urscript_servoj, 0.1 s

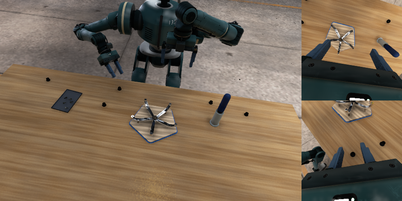R joints -8 66 9 143 -101 59 -17, 365 -194 106, 49 60 -64, 84 -51 17, 46. L joints 113 22 -77 75 -74 115 -121, 474 107 312, -1 0 -100, 0 100 0, 110. Torso joints 255. Base. Camera 1185 67 808, -68 -5 -73, -15 99 6
servoj([-0.1353, 1.1482, 0.1584, 2.4901, -1.7618, 1.0259, -0.2978]) # right
rq_move(148) # right
servoj([1.9654, 0.3862, -1.3467, 1.3161, -1.2838, 2.0096, -2.1053]) # left
rq_move(0) # left
set_torso([0.255])
set_base([0.000, 0.000, 0.0000])

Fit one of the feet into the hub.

servoj([0.1736, 1.0961, -0.1596, 2.4808, -1.9597, 1.2233, 0.0481]) # right
